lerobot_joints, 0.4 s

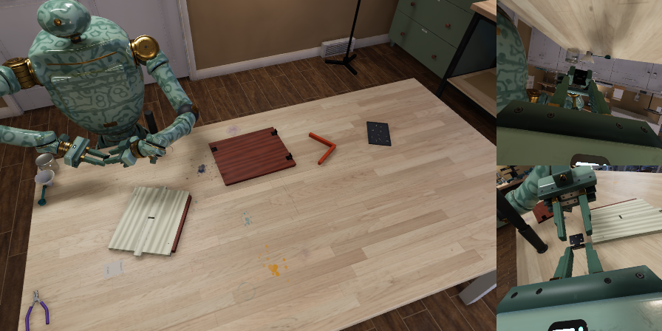R joints 116 41 -132 128 140 26 113, 472 -17 120, 39 84 -38, 91 -42 0, 24. L joints 60 22 -39 88 142 -106 -32, 486 14 142, -39 -84 -38, 91 -42 0, 36. Torso joints 211. Base. Camera 1460 238 1030, -64 21 -74, 32 95 -1
{"right_j1.pos": 115.8, "right_j2.pos": 41.2, "right_j3.pos": -131.7, "right_j4.pos": 128.4, "right_j5.pos": 139.7, "right_j6.pos": 26.4, "right_j7.pos": 112.6, "right_grip.pos": 22, "left_j1.pos": 59.6, "left_j2.pos": 21.7, "left_j3.pos": -38.8, "left_j4.pos": 87.6, "left_j5.pos": 142.0, "left_j6.pos": -105.6, "left_j7.pos": -32.1, "left_grip.pos": 33, "t1.pos": 210.6, "forward.pos": 0.0, "left.pos": 0.0, "turn_left.pos": 0.0}

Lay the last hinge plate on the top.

{"right_j1.pos": 115.8, "right_j2.pos": 41.2, "right_j3.pos": -131.7, "right_j4.pos": 128.4, "right_j5.pos": 139.6, "right_j6.pos": 26.4, "right_j7.pos": 112.6, "right_grip.pos": 0, "left_j1.pos": 58.9, "left_j2.pos": 21.0, "left_j3.pos": -39.0, "left_j4.pos": 88.2, "left_j5.pos": 140.6, "left_j6.pos": -104.7, "left_j7.pos": -32.2, "left_grip.pos": 33, "t1.pos": 210.6, "forward.pos": 0.0, "left.pos": 0.0, "turn_left.pos": 0.0}
